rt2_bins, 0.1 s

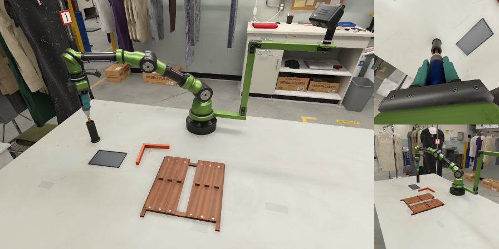R 242 -509 214, 0 -2 -100, 57 82 -2, 34. Camera 987 174 691, -80 -21 -56, -24 97 -2

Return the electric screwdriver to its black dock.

0 128 127 117 129 129 128 190
